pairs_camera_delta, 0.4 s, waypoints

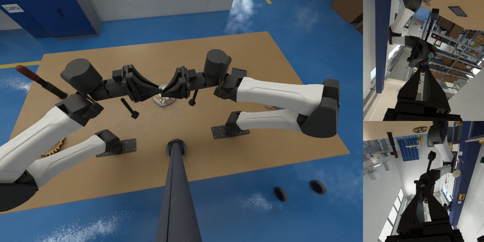R -66 -101 457, -98 20 -8, 22 93 -29, 11. L -80 -107 426, 97 -21 8, -22 -82 52, 11. Camera 621, 0 -39 -92

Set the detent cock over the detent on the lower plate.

R: position x=+0 y=+1 z=+0 rotation rx=+0.0 ry=+0.0 rz=-0.2 grip=+15 | L: position x=+0 y=-1 z=+0 rotation rx=+0.0 ry=-0.1 rz=-0.4 grip=-10
